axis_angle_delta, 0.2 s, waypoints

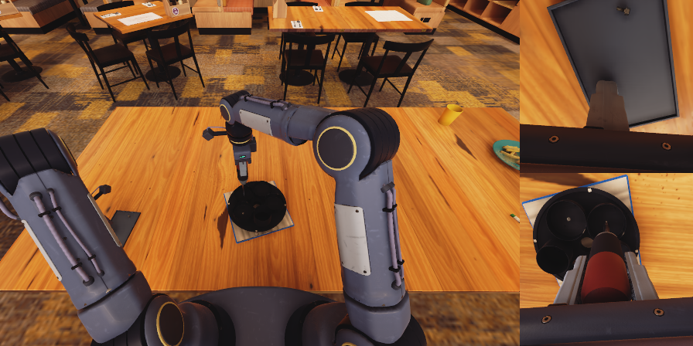R 509 58 204, 0 1 -100, 99 17 0, 37. L 371 535 18, 0 -1 -100, -46 -89 0, 0. Base. Head 0 50. Camera 50 1 729, 64 0 -77, 0 -100 0

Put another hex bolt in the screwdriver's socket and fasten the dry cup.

right position: 0.0 0.0 0.0; rotation: 0.01 0.93 0.36 0.3; gripper: 0.1
left position: -0.1 -0.1 -0.4; rotation: -0.72 0.32 -0.62 0.3; gripper: 0.0
base: 0.0 0.0 0.0
